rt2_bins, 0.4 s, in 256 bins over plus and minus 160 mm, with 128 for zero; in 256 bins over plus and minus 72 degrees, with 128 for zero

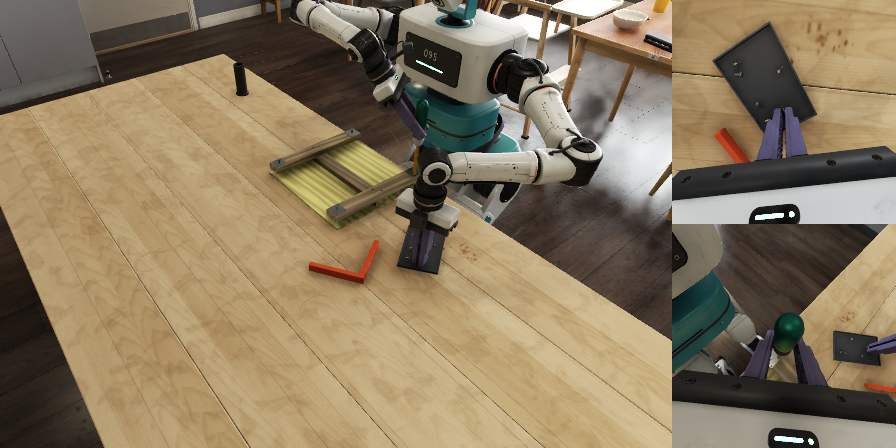R 285 122 186, -37 50 -79, 81 59 0, 32. L 483 343 17, 0 0 -100, -26 97 -1, 6. Base. Camera 1138 889 839, -46 -61 -65, -80 60 -1

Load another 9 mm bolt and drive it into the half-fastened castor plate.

0 128 128 128 128 128 128 255 125 128 126 128 128 128 239 128 128 128
